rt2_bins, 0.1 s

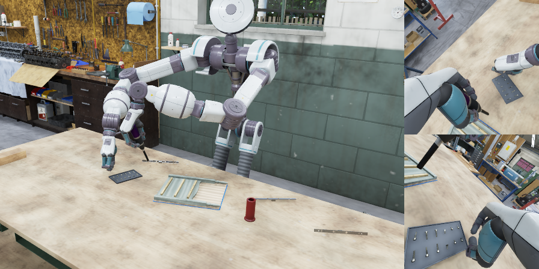R 767 -280 812, 0 0 -100, 87 50 0, 0, tips 24 44 133, 27 73 135, 9 55 93. L 747 -97 1004, -44 11 -89, -87 19 45, 23, tips 20 -31 153, 33 -74 154, 7 -75 155. Base. Camera 1916 1053 1608, -78 -53 -33, -56 82 3

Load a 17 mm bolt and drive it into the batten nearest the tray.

0 119 129 123 128 128 127 255 128 128 128 128 128 128 128 128 128 128 128 128 128 128 128 237 128 128 128 128 128 128 128 128 128 128 128 128
